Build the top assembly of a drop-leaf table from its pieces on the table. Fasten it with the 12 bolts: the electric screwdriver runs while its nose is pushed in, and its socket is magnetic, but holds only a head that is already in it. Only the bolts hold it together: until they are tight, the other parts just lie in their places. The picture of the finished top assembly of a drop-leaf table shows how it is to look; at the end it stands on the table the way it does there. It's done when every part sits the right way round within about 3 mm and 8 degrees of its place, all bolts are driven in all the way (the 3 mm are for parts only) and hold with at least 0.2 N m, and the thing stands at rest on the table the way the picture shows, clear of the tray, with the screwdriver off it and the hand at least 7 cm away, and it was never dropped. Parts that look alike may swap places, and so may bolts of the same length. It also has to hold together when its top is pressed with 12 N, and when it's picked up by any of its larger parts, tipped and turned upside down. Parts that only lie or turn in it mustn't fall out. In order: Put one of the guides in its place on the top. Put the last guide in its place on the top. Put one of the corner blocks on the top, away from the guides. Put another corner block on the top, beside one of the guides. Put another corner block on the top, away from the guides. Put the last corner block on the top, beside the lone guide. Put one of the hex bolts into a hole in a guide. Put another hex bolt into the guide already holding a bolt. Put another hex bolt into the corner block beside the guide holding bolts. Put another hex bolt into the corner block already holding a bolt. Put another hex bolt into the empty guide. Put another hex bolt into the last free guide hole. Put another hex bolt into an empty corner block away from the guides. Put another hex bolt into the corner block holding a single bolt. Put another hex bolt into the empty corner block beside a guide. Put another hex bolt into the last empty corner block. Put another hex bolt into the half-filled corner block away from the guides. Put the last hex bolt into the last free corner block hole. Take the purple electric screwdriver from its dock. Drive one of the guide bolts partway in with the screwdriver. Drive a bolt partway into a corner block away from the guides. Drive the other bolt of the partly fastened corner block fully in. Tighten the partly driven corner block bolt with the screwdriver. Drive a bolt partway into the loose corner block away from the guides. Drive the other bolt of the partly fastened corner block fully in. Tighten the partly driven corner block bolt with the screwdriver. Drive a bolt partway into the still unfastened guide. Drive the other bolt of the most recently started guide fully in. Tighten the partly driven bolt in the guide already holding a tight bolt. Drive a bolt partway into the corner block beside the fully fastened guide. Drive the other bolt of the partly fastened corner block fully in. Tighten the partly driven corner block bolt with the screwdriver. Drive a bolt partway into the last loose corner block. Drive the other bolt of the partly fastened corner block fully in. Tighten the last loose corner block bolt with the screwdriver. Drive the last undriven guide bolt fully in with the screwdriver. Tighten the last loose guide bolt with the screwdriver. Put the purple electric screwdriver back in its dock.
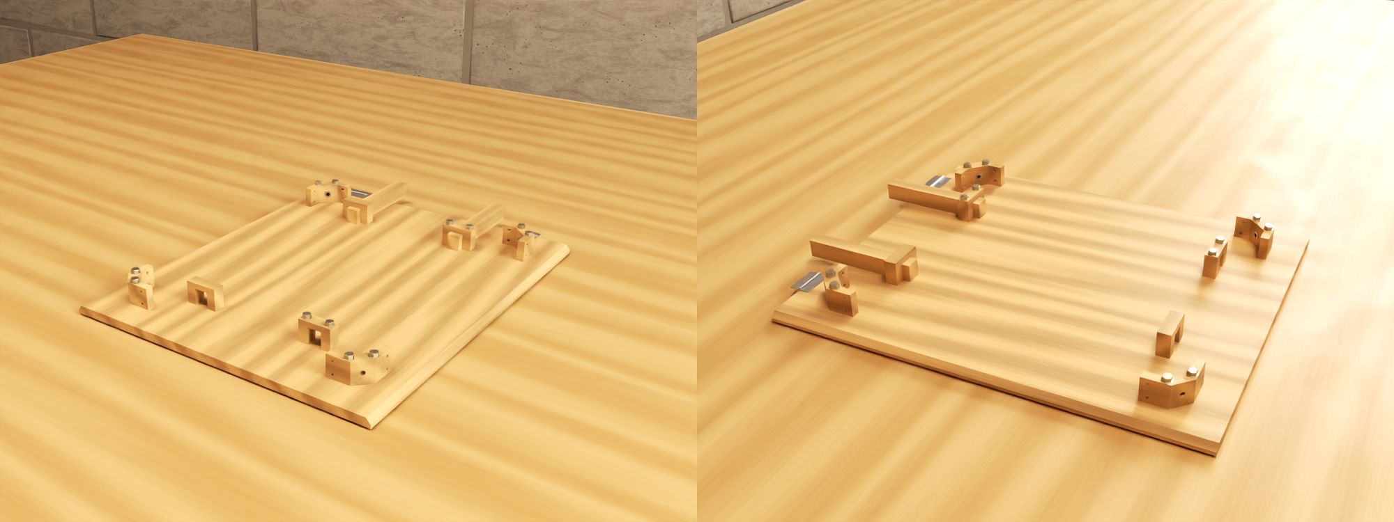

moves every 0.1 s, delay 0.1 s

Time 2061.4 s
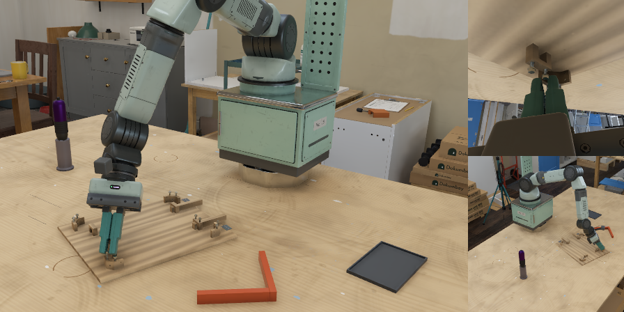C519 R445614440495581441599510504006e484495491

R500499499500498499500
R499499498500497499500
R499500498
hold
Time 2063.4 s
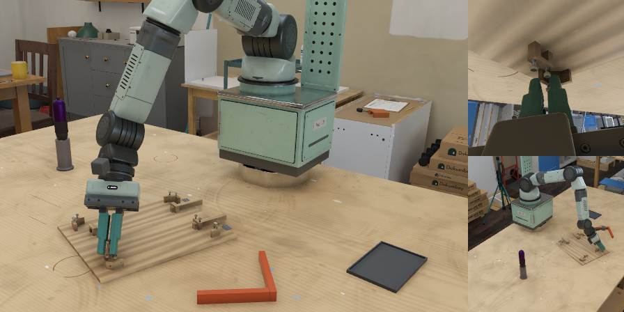C519 R445614439497581442599508507010e482495491

hold
hold
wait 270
R500494500
R500486500500500500540
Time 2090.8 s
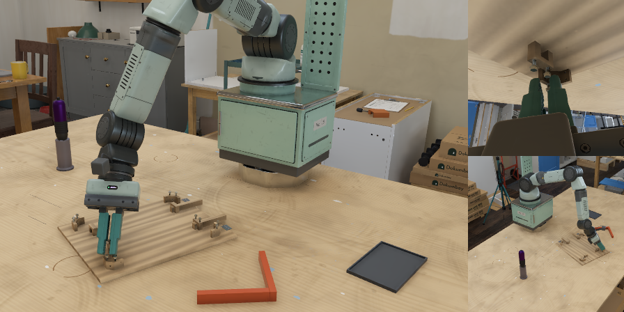C519 R445614439497581442599508507010e482495491

R500474501500499500540
R499463502501498500540
R497453506502495500536
R495450511503491500500e507465518
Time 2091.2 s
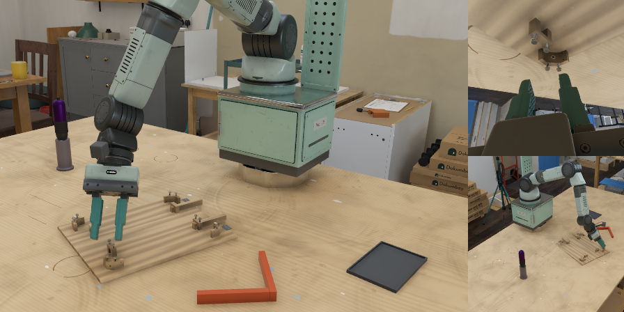C519 R445604439498582442599508508038e484487494

R490449519504487500500
R489454525505486500500
R484458533506486500500
R482464539506485500500
